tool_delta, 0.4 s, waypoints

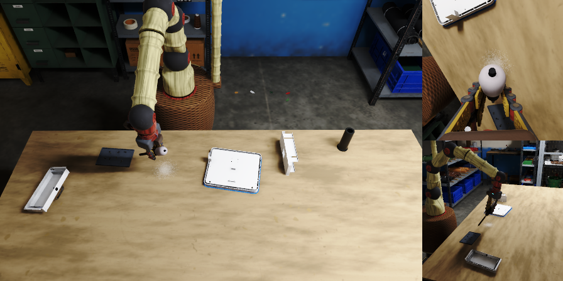R -219 991 816, -1 96 28, -38 26 -89, 29. Base. Camera 1893, 0 75 66, 100 0 0

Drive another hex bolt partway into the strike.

R618460464508525454471 B500500500
